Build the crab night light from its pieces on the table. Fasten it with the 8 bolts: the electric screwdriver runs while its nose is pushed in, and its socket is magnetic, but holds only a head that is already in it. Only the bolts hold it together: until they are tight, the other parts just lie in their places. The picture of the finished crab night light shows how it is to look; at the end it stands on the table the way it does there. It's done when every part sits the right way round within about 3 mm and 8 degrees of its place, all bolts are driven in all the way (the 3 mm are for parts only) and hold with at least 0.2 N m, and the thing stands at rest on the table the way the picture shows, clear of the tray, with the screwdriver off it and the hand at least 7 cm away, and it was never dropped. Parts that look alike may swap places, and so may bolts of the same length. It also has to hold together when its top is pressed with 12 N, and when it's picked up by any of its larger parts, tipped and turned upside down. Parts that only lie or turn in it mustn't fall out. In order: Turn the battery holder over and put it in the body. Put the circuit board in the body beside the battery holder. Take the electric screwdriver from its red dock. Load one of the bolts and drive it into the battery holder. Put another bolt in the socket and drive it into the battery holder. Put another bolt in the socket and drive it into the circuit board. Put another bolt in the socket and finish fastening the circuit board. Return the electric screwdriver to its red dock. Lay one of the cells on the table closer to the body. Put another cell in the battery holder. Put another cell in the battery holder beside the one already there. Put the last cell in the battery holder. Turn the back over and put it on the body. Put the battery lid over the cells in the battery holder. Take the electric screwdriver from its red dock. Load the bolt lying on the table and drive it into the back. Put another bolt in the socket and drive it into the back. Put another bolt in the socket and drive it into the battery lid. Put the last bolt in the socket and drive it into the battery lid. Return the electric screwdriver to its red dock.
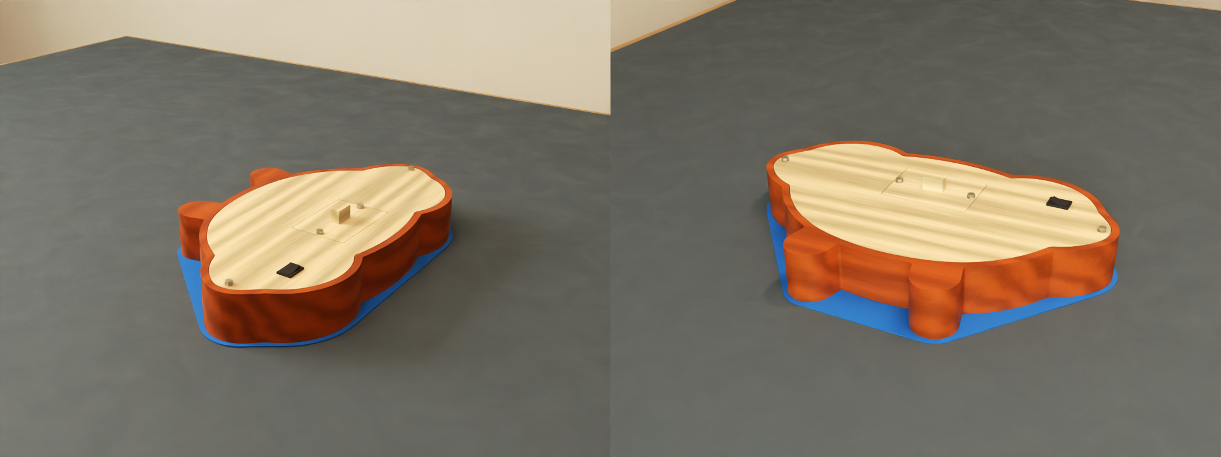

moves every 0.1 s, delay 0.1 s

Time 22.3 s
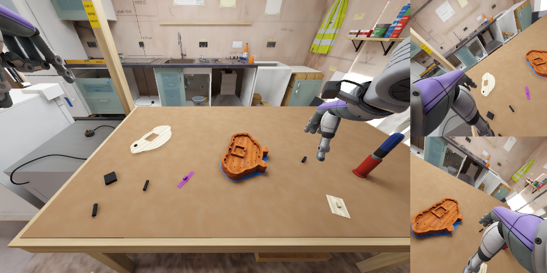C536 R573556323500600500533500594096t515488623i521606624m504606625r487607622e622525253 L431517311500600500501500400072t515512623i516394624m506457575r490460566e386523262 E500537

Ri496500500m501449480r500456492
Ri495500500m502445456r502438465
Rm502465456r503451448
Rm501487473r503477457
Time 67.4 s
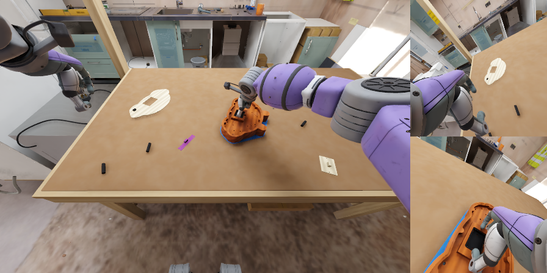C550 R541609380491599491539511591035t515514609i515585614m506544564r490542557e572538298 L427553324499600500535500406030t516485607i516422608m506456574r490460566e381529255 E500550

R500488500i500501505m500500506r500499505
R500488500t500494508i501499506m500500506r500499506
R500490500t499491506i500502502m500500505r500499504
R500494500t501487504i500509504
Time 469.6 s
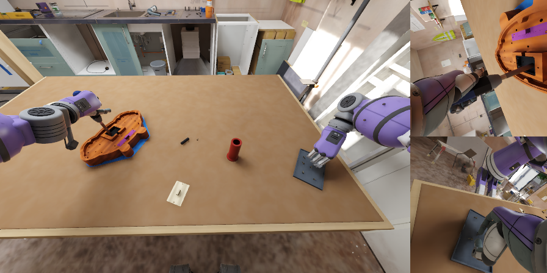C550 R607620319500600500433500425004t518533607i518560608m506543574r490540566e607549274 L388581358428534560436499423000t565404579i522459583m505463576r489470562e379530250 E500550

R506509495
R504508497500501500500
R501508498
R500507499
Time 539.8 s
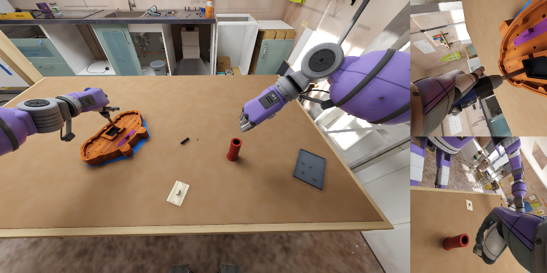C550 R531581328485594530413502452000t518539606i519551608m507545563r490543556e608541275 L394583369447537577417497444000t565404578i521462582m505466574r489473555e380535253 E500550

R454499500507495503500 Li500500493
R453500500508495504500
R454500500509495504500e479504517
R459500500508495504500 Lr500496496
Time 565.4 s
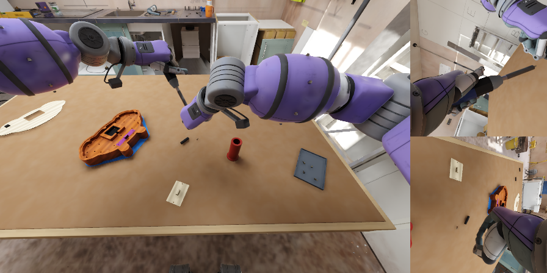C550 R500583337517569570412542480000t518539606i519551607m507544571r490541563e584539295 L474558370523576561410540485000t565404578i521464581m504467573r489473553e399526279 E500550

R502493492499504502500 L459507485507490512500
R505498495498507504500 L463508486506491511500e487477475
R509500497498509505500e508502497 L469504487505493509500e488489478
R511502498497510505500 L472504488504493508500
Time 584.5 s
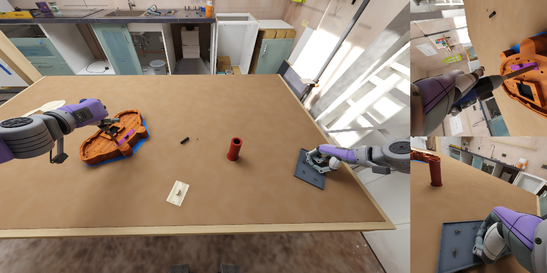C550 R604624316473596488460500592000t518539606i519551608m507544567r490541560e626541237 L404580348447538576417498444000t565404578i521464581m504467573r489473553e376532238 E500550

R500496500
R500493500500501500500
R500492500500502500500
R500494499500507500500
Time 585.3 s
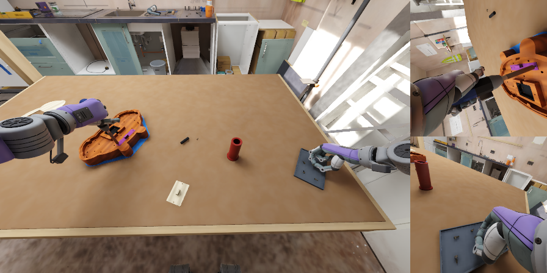C550 R604621316472596493477500597000t518539606i519551608m507544567r490541560e627536233 L404580348447538576417498444000t565404578i521464581m504467573r489473553e376532238 E500550

R500500498500518500500
R500500498500517500500
R499500498500517500500
R500500498500516500500
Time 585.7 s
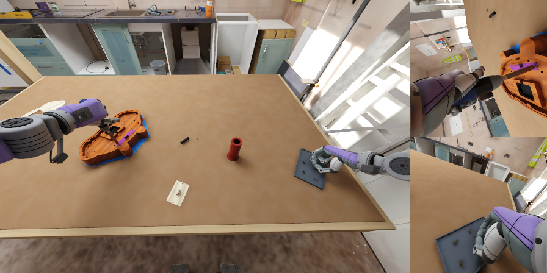C550 R604621316471596500503501600000t518539606i519551608m507544567r490541560e627533230 L404580348447538576417498444000t565404578i521464581m504467573r489473553e376532238 E500550

R500500498500516500500
R500500498500517500500
R500499499500518500500
R501499500501518500500
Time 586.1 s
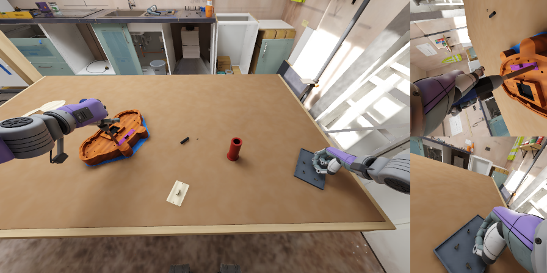C550 R604621315472596507527501596000t518539606i519551608m507544567r490541560e627531229 L404580348447538576417498444000t565404578i521464581m504467573r489473553e376532238 E500550

R501499500501518500500
R500500499500518500500
R499500499500518500500
R499500499500518500500
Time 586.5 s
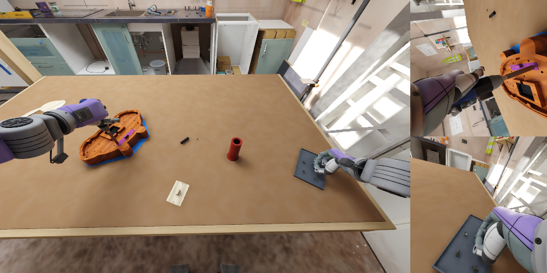C550 R605620315475596514549500587000t518539606i519551608m507544567r490541560e627532229 L404580348447538576417498444000t565404578i521464581m504467573r489473553e376532238 E500550

R499500498500519500500
R499500498500519500500
R500500498500518500500
R499500499500518500500
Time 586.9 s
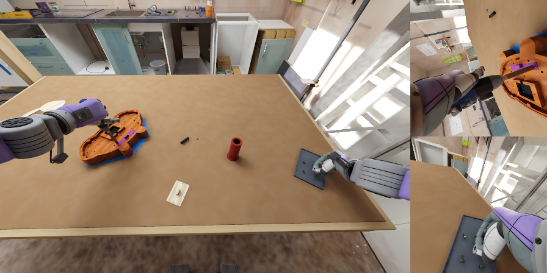C550 R604620314480596521574500568000t518539606i519551608m507544567r490541560e627534231 L404580348447538576417498444000t565404578i521464581m504467573r489473553e376532238 E500550

R499500499500518500500
R499501499500517500500
R499503499500512500500e498507511
R499506499500508500500
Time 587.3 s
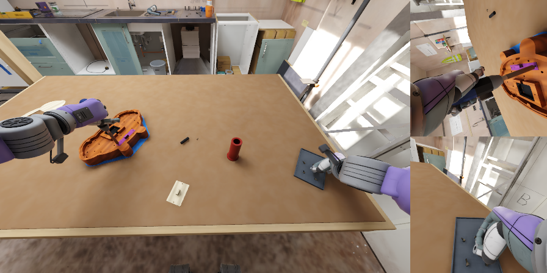C550 R604620314486596526589500546000t518539606i519551608m507544567r490541560e626539235 L404580348447538576417498444000t565404578i521464581m504467573r489473553e376532238 E500550

R500507500
R501508499
hold
R500501500
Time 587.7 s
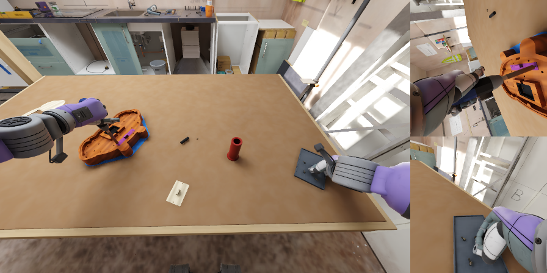C550 R607624313488596527592500539000t518539606i519551608m507544567r490541560e628541237 L408581348448538577417498444000t565404578i521464581m504467573r489473553e378533238 E500550

hold
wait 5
Rt500501499i500499499
Rt500501500i500499500
Rt500499500i500501500
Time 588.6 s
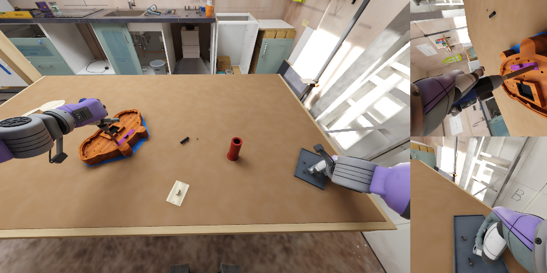C550 R607624313488596527592500539000t518539606i519551608m507544567r490541560e628542237 L407581348448538576417498444000t565404578i521464581m504467573r489473553e378533238 E500550

Rt500498500i500502500
Rt500497500i500503500
Rt500494500i499508500m500500502r500500502
Rr500499504
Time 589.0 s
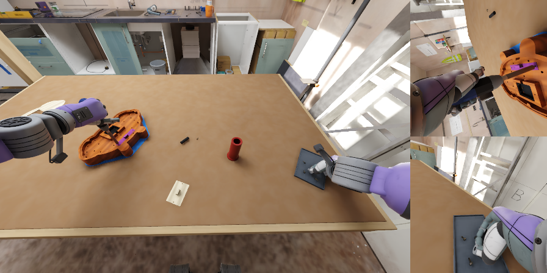C550 R607624313488596527592500539000t518537606i519553608m507544567r490541560e628542237 L407581348448538576417498444000t565404578i521464581m504467573r489473553e378533238 E500550

Rt500498500r500499505
Rm500500502
Rr500500502
Rm500500502r500500501
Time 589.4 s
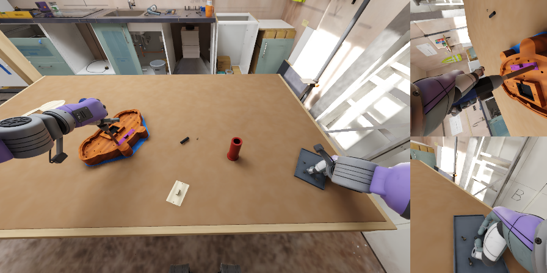C550 R607624313488596527592500539003t518534606i518560608m507544570r490540565e628542237 L407581348448538576417498444000t565404578i521464581m504467573r489473553e378533238 E500550

Rm499500502r500500501
Rm499500502
Rm500500502
Rm500500502
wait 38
R500497500
R500494500500498499500
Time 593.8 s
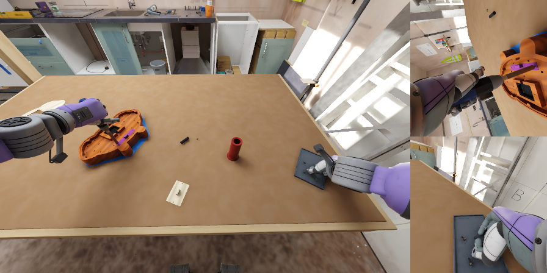C550 R607624313488596527592500539003t518534606i518560608m506543574r490540566e628542237 L407581348448538576417498444000t565404578i521464581m504467573r489473553e378533238 E500550

R500493500499494499500
R501496501499490498500
R501498501500487497500
R500498501500484497500
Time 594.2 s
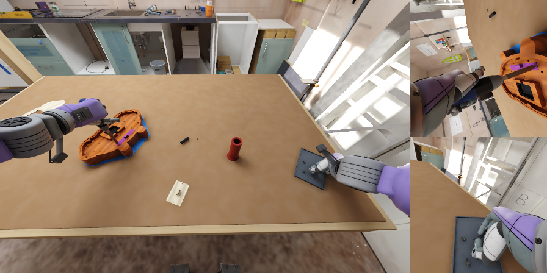C550 R607622313488596525587498549003t518534606i518560608m506543574r490540566e629540235 L407581348448538576417498444000t565404578i521464581m504467573r489473553e378533238 E500550

R500497501500483498500
R500497501499482497500
R500497500499482497500
R500497501500482497500
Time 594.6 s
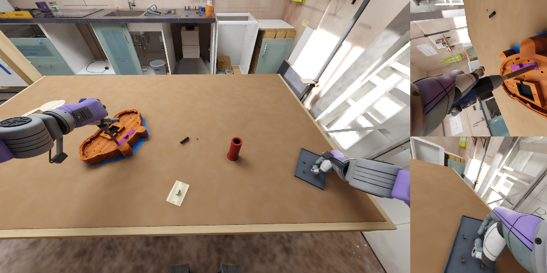C550 R607620313486597520571495570003t518534606i518560608m506543574r490540566e629536231 L407581348448538577417498444000t565404578i521464581m504467573r489473553e378533238 E500550

R500496501500483497500
R500496501500483498500
R501496501500482498500
R500497501500482497500
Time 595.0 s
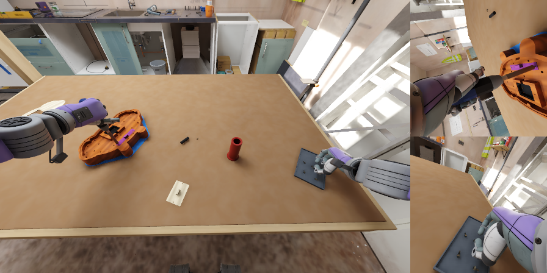C550 R607619314485598517553493585003t518534606i518560608m506543574r490540566e630533228 L407581348448538576417498444000t565404578i521464581m504467573r489473553e378533238 E500550

R500497501499482497500
R500497501499483497500
R499497501499483497500
R499498501499482497500
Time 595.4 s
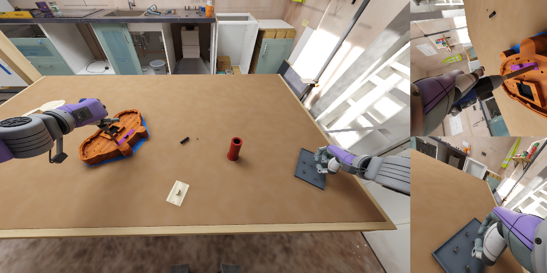C550 R607618314486598511525492597003t518534606i518560608m506543574r490540566e630531226 L407581348448538576417498444000t565404578i521464581m504467573r489473553e378533238 E500550

R500497501500482497500
R500497501500482497500
R500497501499482497500
R499497501499482497500
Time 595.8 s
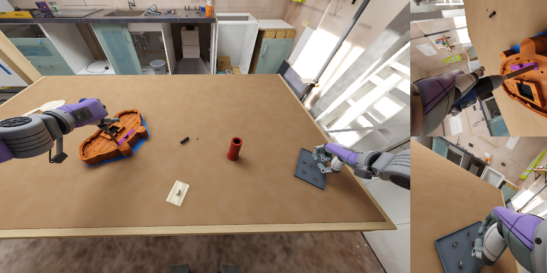C550 R607617314488599508502493600003t518534606i518560608m506543574r490540566e630530226 L407581348448538576417498444000t565404578i521464581m504467573r489473553e378533238 E500550

R499497501500482497500
R499497501500482497500
R499498501500482497500
R499498501499482497500
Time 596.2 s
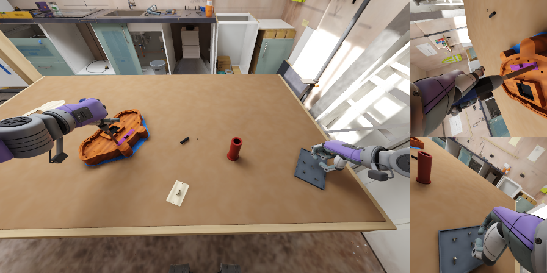C550 R607615315491600504475494597003t518534606i518560608m506543574r490540566e630530227 L407581348448538576417498444000t565404578i521464581m504467573r489473553e378533238 E500550

R499498501499482497500
R499497501500482497500
R499497501500481497500
R499497501500481497500
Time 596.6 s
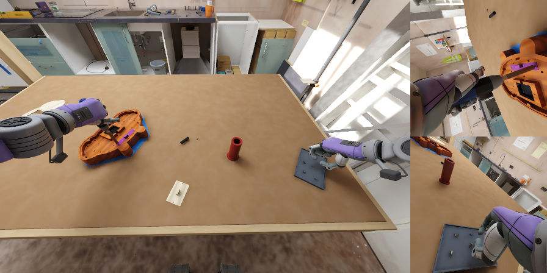C550 R606615315495600501450496587003t518534606i518560608m506543574r490540566e630533230 L407581348448538576417498444000t565404578i521464581m504467573r489473553e378533238 E500550

R499497501499482497500
R500497501499483497500
R500498501500482498500
R500498501500482499500
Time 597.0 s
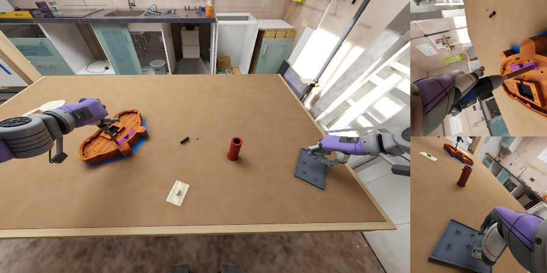C550 R606613316499600500426500567003t518534606i518560608m506543574r490540566e629536233 L407581348448538576417498444000t565404578i521464581m504467573r489473553e378533238 E500550

R500499501500482500500
R500499502499483500500
R499499502499482500500e496508516
R499499502500482500500
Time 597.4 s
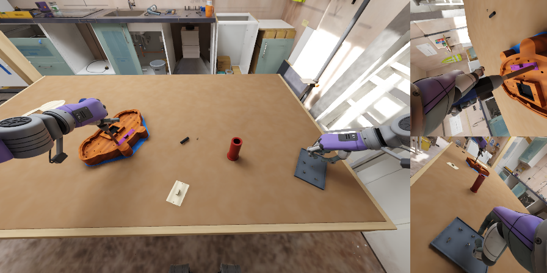C550 R606612316499600500410500545003t518534606i518560608m506543574r490540566e628541238 L407581348448538576417498444000t565404578i521464581m504467573r489473553e378533238 E500550

R499498502500483500500
R499499501500482499500
R500499501500482499500
R500499502500482500500
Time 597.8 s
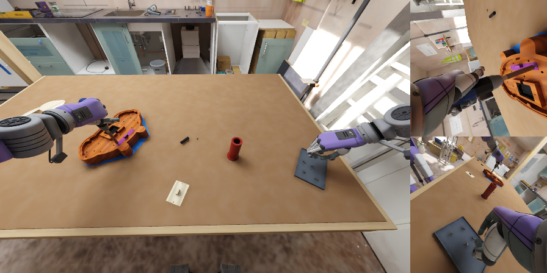C550 R605612317500600500402500519003t518534606i518560608m506543574r490540566e626544245 L407580348448538576417498444000t565404578i521464581m504467573r489473553e378533238 E500550

R499500502499483500500
R499501502499485500500
R499506502500489500500
R499512501500494499500
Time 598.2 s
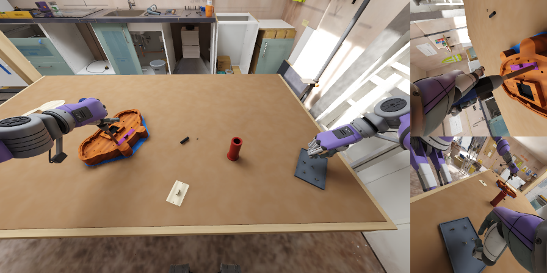C550 R605612318499600500400499495003t518534606i518560608m506543574r490540566e623547252 L407580348448538576417498444000t565404578i521464581m504467573r489473553e378533237 E500550

R499516500500497499500
R500517500
R500511500
R500504500
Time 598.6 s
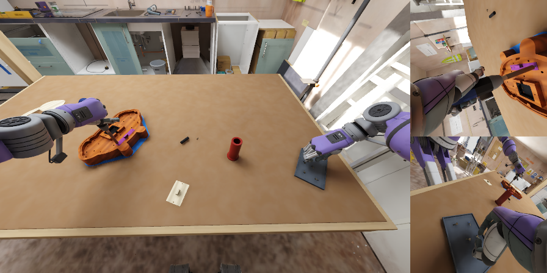C550 R604618318500600500400500491003t518534606i518560608m506543574r490540566e621551254 L407580348448538576417498444000t565404578i521464581m504467573r489473553e378533237 E500550

hold
hold
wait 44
R501502497
R501505492
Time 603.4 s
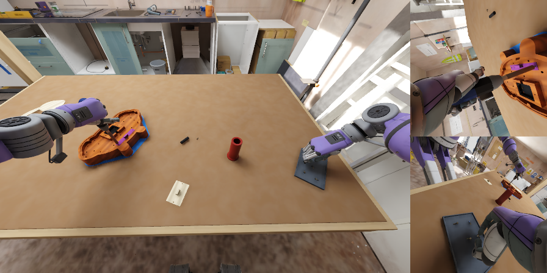C550 R604619318500600500400500491003t518534606i518560608m506543574r490540566e621551255 L407580348448538576417498444000t565404578i521464581m504467573r489473553e378533237 E500550

R501507490
R501508491
R500509494
R500508498
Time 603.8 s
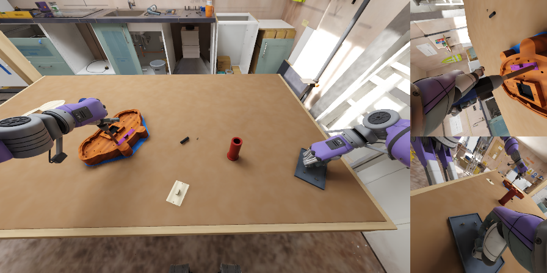C550 R605621314500600500400500491003t518534606i518560608m506543574r490540566e622551252 L407580348448538577417498444000t565404578i521464581m504467573r489473553e378533238 E500550

R500506500
hold
R500501500
hold
Ri500500499
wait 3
Rt500502500i500498500
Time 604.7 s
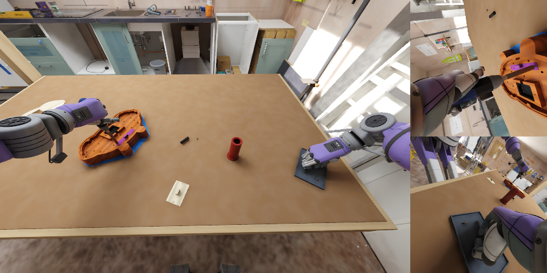C550 R605624314500600500400500491003t518534606i518560607m506543574r490540566e622552252 L407580348448538576417498444000t565404578i521464581m504467573r489473553e378533237 E500550

Rt500504500i500496501
Rt500504500
Rt500503500i501495500
Rt500502500i501495500
Ri501495499
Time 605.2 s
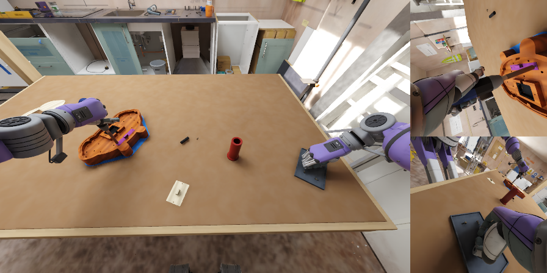C550 R605624314500600500400500491000t518538606i519556608m506543574r490540566e622552252 L407580348448538576417498444000t565404578i521464581m504467573r489473553e378533238 E500550

Rt500502500i500496500
Rt500503500
Rt500499500i500499500
Rt500502498i500498498m500500499r500500499
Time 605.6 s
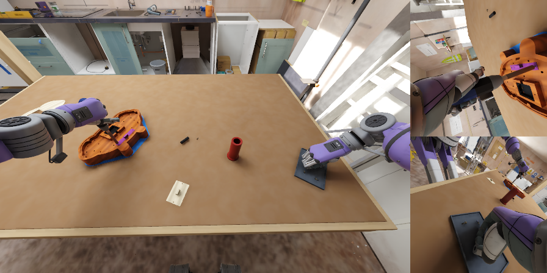C550 R605624314500600500400500491000t518539607i519552608m506543574r490540566e622552252 L407580348448538576417498444000t565404578i521464581m504467573r489473553e378533238 E500550

Ri501497498m500500497r500500497
Rt500503499
Rm500500497r500500497
Rm500500497r500500497
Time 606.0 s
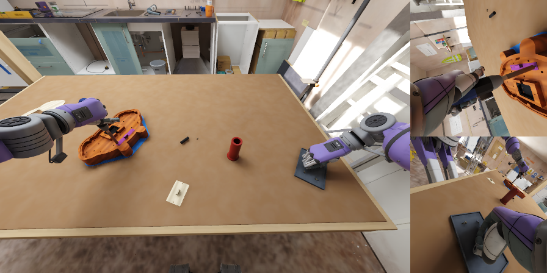C550 R605624314500600500400500491000t518539606i519552608m506543571r490540564e622552252 L407580348448538576417498444000t565404578i521464581m504467573r489473553e378533237 E500550

Ri500497498m500500497
Rr500501498
Rm500501499
hold
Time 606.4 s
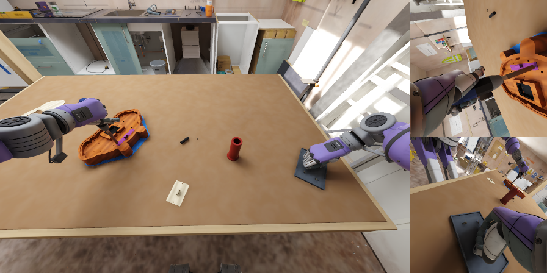C550 R605624314500600500400500491000t517539606i519552608m506543568r490541561e622552252 L407580348448538576417498444000t565404578i521464581m504467573r489473553e378533238 E500550

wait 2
R500499500
R500498500
R501497500
R501497500
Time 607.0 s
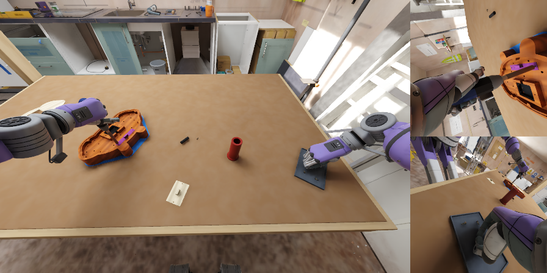C550 R605623314500600500400500491000t517539606i519552608m506544568r490541560e622552252 L407580348448538576417498444000t565404578i521464581m504467573r489473553e378533237 E500550

R500496500
R500497500
hold
hold
